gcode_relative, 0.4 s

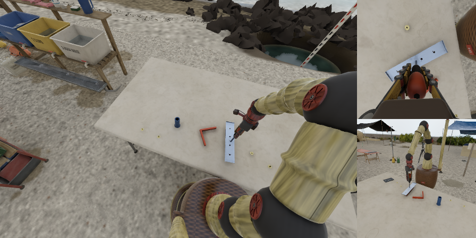R 467 -106 174, -1 2 -100, -87 49 2, 31. Base. Camera 45 201 942, 52 8 -85, 16 -99 0

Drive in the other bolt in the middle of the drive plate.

G91 G1 X-0.2 Y-0.9 Z-3.7 A0.0 B0.0 C0.0 S15.4
